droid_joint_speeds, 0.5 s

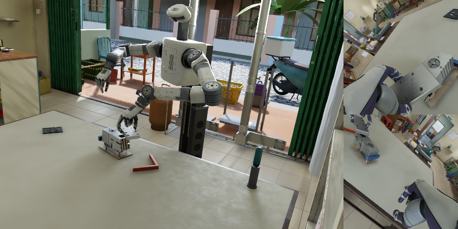R joints 64 68 -75 124 62 -53 25, 480 -209 232, 0 0 -100, 82 58 0, 9, tips 15 30 124, 15 65 125, 6 44 74, -10 40 66, -21 39 59. L joints 46 67 -64 116 40 -59 54, 517 294 166, -1 0 -100, -100 3 1, 60, tips 15 -10 124, 24 -85 125, 7 -85 125, -10 -43 56, -22 -42 51. Torso joints 762. Base. Camera 1080 1624 778, -50 -80 -34, -86 50 9

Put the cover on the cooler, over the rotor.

[0.00, 0.00, 0.00, 0.00, -0.01, 0.00, 0.01, 0.91, 0.000, 0.000, 0.000, 0.000, 0.000, 0.000, 0.000, 0.000, 0.000, 0.000, 0.000, 0.000, 0.000, 0.000, 0.000, 0.09, -0.63, -0.04, -0.16, -0.37, -0.71, 0.60, 0.53, 0.000, 0.000, 0.000, 0.000, 0.000, 0.000, 0.000, 0.000, 0.000, 0.000, 0.000, 0.000, 0.000, 0.000, 0.000, 0.002, 0.000, 0.000, 0.000]
